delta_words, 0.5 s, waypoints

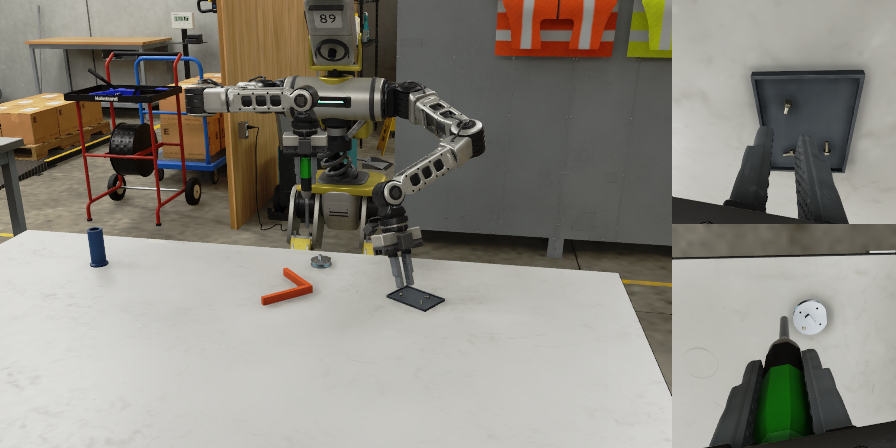R -82 470 1696, 0 100 0, 100 0 -1, 27. L 155 652 1452, 18 94 -30, 86 0 50, 18. Base. Camera 697, 0 33 94, 100 1 0

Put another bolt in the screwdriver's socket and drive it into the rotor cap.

R up 1 tipaway 0 close 27 L left 2 down 25 near 1 ccw 2 close 7 B500500500
